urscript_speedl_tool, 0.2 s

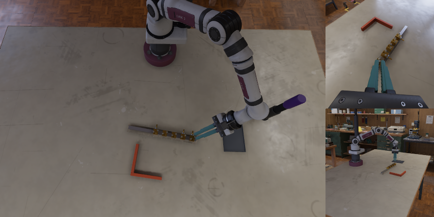R 156 706 107, -64 73 -23, -36 -3 93, 6. Camera 781, 1 95 30, 100 -1 0

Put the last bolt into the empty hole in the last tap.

speedl(in_tool([-0.007, 0.000, 0.007, 0.00, 0.00, 0.00]), a=5)
rq_move(255)
